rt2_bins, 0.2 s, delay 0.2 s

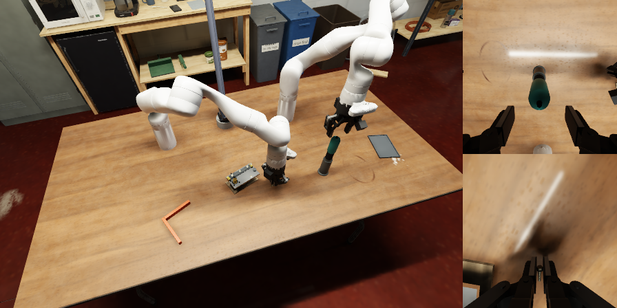R 471 99 49, -3 5 -100, 86 50 0, 8. L 460 343 263, 0 0 -100, 0 -100 0, 65. Camera 1001 -186 923, -64 13 -76, 26 96 -5

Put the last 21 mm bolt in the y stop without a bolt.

0 122 105 142 163 149 137 255 128 128 128 128 128 128 60
